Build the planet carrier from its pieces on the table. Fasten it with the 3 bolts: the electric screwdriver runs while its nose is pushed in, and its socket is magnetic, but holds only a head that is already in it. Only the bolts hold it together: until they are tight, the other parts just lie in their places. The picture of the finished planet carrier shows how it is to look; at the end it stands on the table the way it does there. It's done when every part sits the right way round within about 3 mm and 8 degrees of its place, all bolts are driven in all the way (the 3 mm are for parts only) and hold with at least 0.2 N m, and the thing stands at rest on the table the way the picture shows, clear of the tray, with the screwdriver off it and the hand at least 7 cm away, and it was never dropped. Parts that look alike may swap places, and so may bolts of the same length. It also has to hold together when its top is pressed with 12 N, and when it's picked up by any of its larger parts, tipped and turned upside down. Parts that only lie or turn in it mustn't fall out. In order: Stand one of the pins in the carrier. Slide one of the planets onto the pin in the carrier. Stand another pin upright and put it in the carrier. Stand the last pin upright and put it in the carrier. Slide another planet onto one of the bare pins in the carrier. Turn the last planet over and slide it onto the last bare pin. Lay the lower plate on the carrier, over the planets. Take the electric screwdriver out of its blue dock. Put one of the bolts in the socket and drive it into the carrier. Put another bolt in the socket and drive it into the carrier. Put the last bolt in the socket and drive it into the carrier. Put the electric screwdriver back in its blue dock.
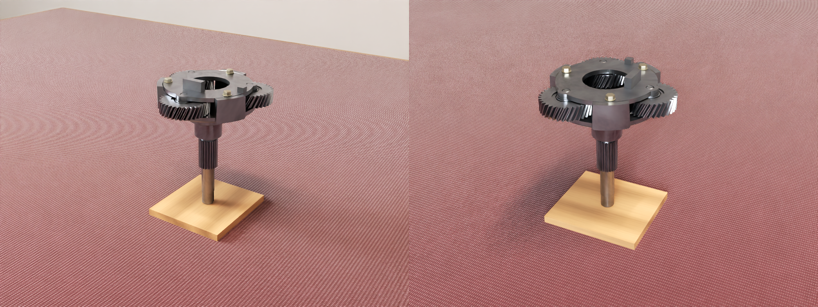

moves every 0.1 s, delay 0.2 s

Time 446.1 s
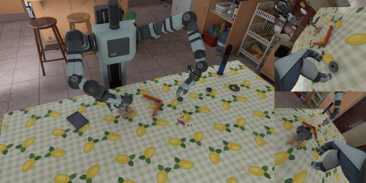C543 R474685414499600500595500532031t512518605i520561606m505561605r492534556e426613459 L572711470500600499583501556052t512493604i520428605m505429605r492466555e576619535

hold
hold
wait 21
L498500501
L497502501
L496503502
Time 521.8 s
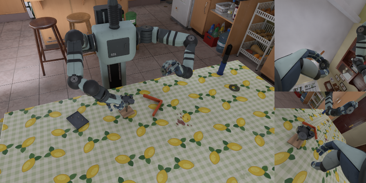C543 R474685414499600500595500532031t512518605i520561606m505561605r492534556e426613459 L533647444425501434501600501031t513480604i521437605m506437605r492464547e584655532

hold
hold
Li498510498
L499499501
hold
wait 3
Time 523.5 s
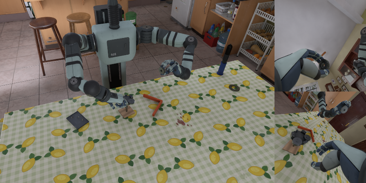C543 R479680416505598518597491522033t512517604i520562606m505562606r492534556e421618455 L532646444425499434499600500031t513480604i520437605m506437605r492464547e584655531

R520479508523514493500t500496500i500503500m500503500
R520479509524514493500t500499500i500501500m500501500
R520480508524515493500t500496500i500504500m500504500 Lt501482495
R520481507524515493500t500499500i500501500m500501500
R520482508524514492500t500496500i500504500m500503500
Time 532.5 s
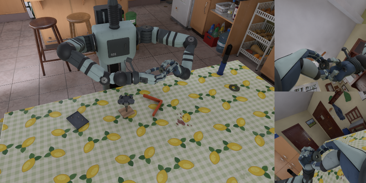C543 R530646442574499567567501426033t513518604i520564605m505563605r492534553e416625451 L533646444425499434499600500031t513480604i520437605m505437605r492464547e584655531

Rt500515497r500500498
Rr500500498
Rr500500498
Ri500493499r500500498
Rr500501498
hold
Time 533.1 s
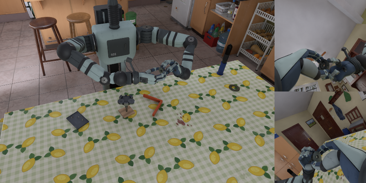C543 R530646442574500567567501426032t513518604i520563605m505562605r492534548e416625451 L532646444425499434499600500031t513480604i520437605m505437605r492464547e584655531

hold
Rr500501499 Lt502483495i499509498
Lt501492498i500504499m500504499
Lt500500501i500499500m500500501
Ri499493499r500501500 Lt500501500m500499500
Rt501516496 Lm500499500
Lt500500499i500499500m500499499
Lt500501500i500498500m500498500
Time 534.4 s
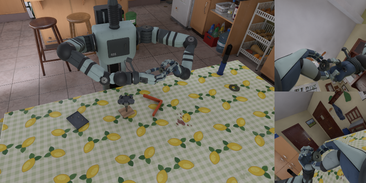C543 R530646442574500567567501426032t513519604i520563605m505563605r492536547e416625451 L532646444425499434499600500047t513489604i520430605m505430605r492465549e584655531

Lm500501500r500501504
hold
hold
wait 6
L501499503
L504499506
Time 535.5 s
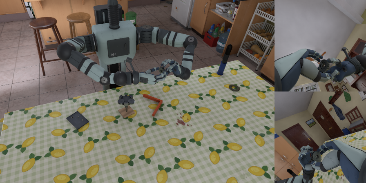C543 R530646442574500567567501426032t513519604i520563605m505563605r492536547e416625451 L532646444425499434499600500050t513492604i520429605m505429605r492466555e584655531

L510499510
L517499515
L520499519
L521499521
L518500518
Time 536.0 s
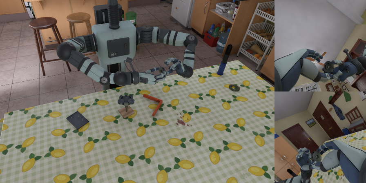C543 R530646442574500567567501426032t513519604i520563605m505563605r492536547e416625451 L539646450425499434499600500050t513492604i520429605m505429605r492466555e586655538

L512500513
L506500507
hold
L499499501
hold
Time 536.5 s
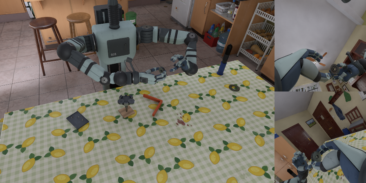C543 R530646442574500567567501426032t513519604i520563605m505563605r492536547e416625451 L546646455425499434499600500050t513492604i520429605m505429605r492466555e587655544

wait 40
R498500502498499500500
R498501504495497501500
R496503506490495502500
R495505508487494502500
R494506509485492503500m500492497
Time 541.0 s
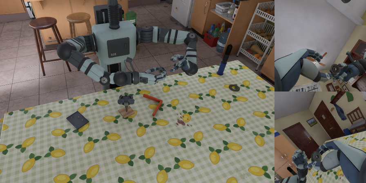C543 R529647443571506570570496429032t513519604i520563605m505563605r492536547e416624452 L546646455425499434499600500050t513492604i520429605m505429605r492466555e587655544

R494506509484491503500
R493506508483491503500
R492507508483491503500
R492507508483490502500
R492506508483490502500
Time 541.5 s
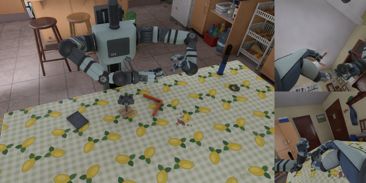C543 R526652447559531574581481444032t513519604i520563605m505562604r492536547e418621453 L546646455425499434499600500050t513492604i520429605m505429605r492466555e587655544

R491507507484490502500
R491507507484489501500
R490507506484489501500
R490507506484489501500
R489506506484489501500
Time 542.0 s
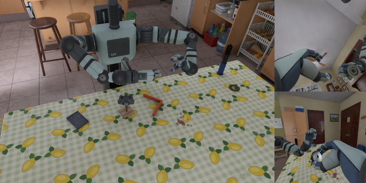C543 R521656450544555571590469469032t513519604i520563605m506562604r492536547e421618455 L546646455425499434499600500050t513492604i520429605m505429605r492466555e587655544

R489506506485488501500
R488506506485487500500
R488508505486487500500
R488508505486487500500
R488507505486487500500
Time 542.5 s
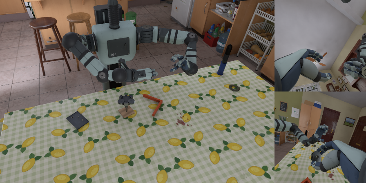C543 R515661452528574561594465499032t513519604i520563605m506562604r492536547e423615457 L546646455425499434499600500050t513492604i520429605m505429605r492466555e587655544

R487506504486487500500
R486507503487487500500
R486508503488486500500
R486508503488486499500
R487508503488485499500
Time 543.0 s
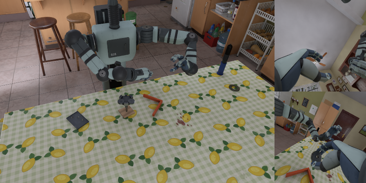C543 R508666454515587546590468530032t513518604i520563605m506562604r492536547e426613459 L546646455425499434499600500050t513492604i520429605m505429605r492466555e587655544

R487508503488485499500
R486509501489485499500
R485509501489485500500
R486508501490484500500
R487508500490484499500
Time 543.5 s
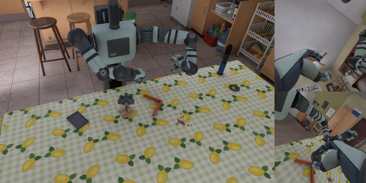C543 R501671453507595529577476560032t513518604i520563605m506562604r492536547e430612461 L546646455425499434499600500050t513492604i520429605m505429605r492466555e587655544

R486509500490484499500
R485508500491484499500
R485508501492483499500
R484508500492483500500
R484509499492483500500
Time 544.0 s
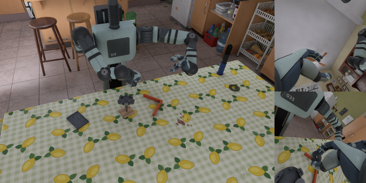C543 R494676453502599514554487583032t513518604i520563605m506562604r492536547e434611462 L546646455425499434499600500050t513492604i520429605m505429605r492466555e587655544

R485509499493483500500
R486510499494483500500
R487511499495485500500
R490514499496489500500m500493498e507501502
R493515500497493500500
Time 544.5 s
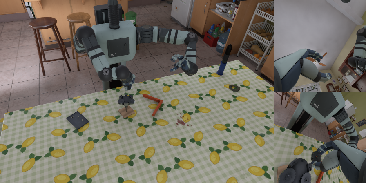C543 R487682451500600502526498596032t513518604i520563605m506562604r492536547e439611465 L546646455425499434499600500050t513492604i520429605m505429605r492466555e587655544

R495512501
R497509501
hold
hold
hold
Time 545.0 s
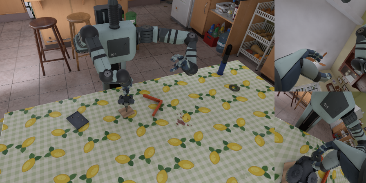C543 R485688451500600499520501598032t513519604i520563605m506562604r492536547e442611466 L546646455425499434499600500050t513492604i520429605m505429605r492466555e587655544

hold
hold
R499500501
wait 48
Rt500516496
hold
hold
Rt501515496
hold
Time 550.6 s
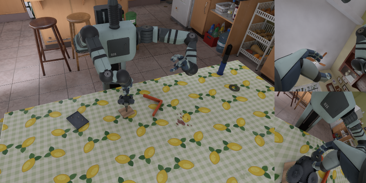C543 R486688451500600499520501598032t513519604i520563605m506563604r492536547e442611466 L546646455425499434499600500050t513492604i520429605m505429605r492466555e587655544

R498500501
R498504501501499500500
R498508500
R498510499502500500500t502515496
R498510500
R499509501
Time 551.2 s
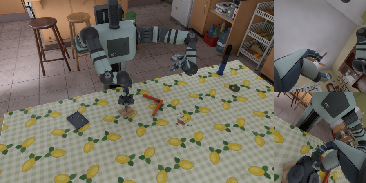C543 R485690450500600501519499598032t513519604i520563605m506563604r492536547e443613464 L546646455425499434499600500050t513492604i520429605m505429605r492466555e587655544

R499506502
R498503501
R498502501
hold
R498501501
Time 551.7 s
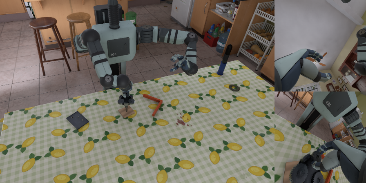C543 R485693450500600502520498598032t513519604i520563605m506563604r492536547e444614464 L546646456425499434499600500050t513492604i520429605m505429605r492466555e587655544

hold
R498501500
R499501500
Rt501515497
R499499502
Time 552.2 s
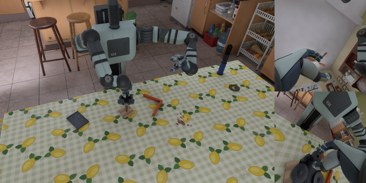C543 R485693450500600502520498598031t513519604i520563605m506563604r492536547e443615464 L546646455425499434499600500050t513492604i520429605m505429605r492466555e587655544

R499499502
R499500502
hold
R498501501
R497501501
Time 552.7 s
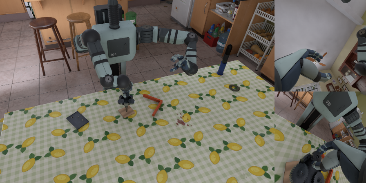C543 R485694450500600502520498598031t513519604i520563605m506563604r492536547e444615464 L546646455425499434499600500050t513492604i520429605m505429605r492466555e587655544

hold
R498500500
R499501500
R500501500
hold
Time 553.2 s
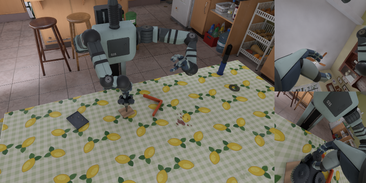C543 R485694450500600502520498598031t513519604i520563605m506563604r492536547e444615464 L546646455425499434499600500050t513492604i520429605m505429605r492466555e587655544

R500500501
R499501502
R499501502
R499501502
R498501502
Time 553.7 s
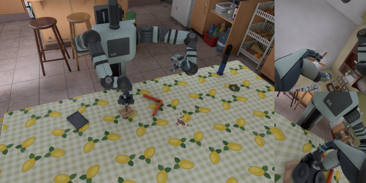C543 R485695450500600502520498598031t513519604i520563605m506563604r492536547e444615464 L546646455425499434499600500050t513492604i520429605m505429605r492466555e587655544

R498501501
hold
hold
hold
hold
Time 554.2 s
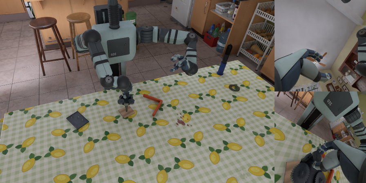C543 R485695450500600501520499598031t513519604i520563605m506563604r492536547e445615464 L546646455425499434499600500050t513492604i520429605m505429605r492466555e587655544

hold
Re502506497
hold
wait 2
Ri498493499
hold
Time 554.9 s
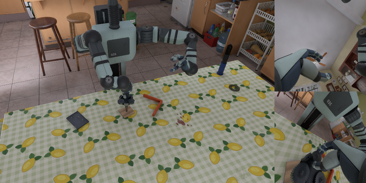C543 R485695450500600501520499598031t513519604i520563605m506563604r492536547e445616464 L546646455425499434499600500050t513492604i520429605m505429605r492466555e587655544

hold
Ri499493499
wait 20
Ri500493499
hold
hold
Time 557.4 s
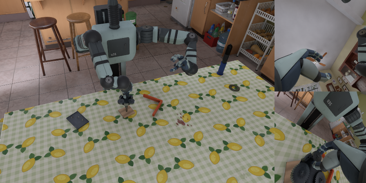C543 R485695450500600501520499598031t513519604i520563605m506563604r492536547e445616464 L546646455425499434499600500050t513492604i520429605m505429605r492466555e587655544

hold
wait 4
Rm499493499
hold
hold
hold
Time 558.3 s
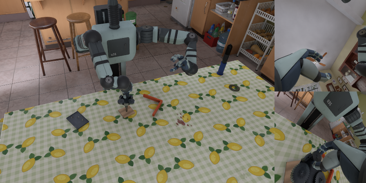C543 R485695450500600501520499598031t513519604i520563605m505563605r492536547e445616464 L546646455425499434499600500050t513492604i520429605m505429605r492466555e587655544

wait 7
Rt500515496
hold
hold
Rm501492498
hold
hold
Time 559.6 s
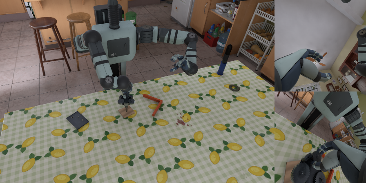C543 R485695450500600501520499598031t513519604i520563605m505563605r492536547e445616464 L546646455425499434499600500050t513492604i520429605m505429605r492466555e587655544

hold
Ri498493499
Rt501515496
hold
Rt501514497i499493499
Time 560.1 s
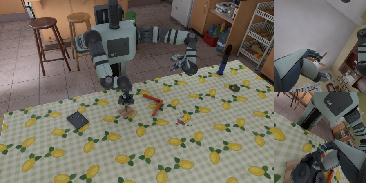C543 R485695450500600501520499598031t513519604i520563605m506563605r492536547e445616464 L546646455425499434499600500050t513492604i520429605m505429605r492466555e587655544

Rt500507499i500497500m500496499
Rt499500500i501500500m500500501
Rt500499500i500501500m500501500
hold
Rt500499500i499501500m500501499
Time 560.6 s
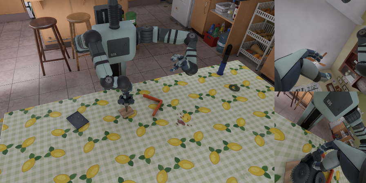C543 R485695450500600501520499598034t513518604i521564606m506564606r492536547e445616464 L546646456425499434499600500050t513492604i520429605m505429605r492466555e587655544

Rt500498500i500502500m500502500
Rt500494500i500505500m500505500r500500501
Rt500492500m500504500r500499504
Rt499491500i500502500m500502500r500499504
Ri500499499m500499500r500499504
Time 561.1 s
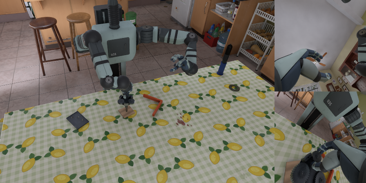C543 R485695450500600502520499598041t513515604i520568606m506568605r492536548e445616464 L546646455425499434499600500050t513492604i520429605m505429605r492466555e587655544

Rt499494500r500499504
Ri500499500r500499504
Rr500499503
hold
Rt500499501
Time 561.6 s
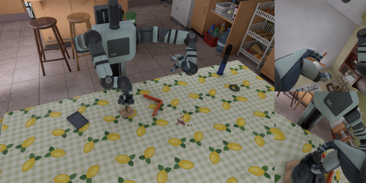C543 R485695450500600502520499598047t512508604i520568605m506567605r492534555e445616464 L546646455425499434499600500050t513492604i520429605m505429605r492466555e587655544

Rt500500501
hold
Rt500501500
R498500500t500501500
R498499500t500502500
R498495501
R499490501
R499486501e489496497
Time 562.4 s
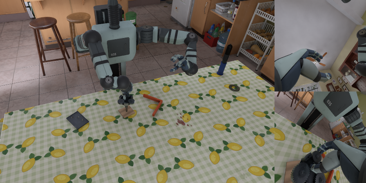C543 R485694450500600502520498598045t512510605i520567605m506567605r492534555e445615464 L546646455425499434499600500050t513492604i520429605m505429605r492466555e587655544

R499483501
R499483501
R499486501
R499491501
R499495501
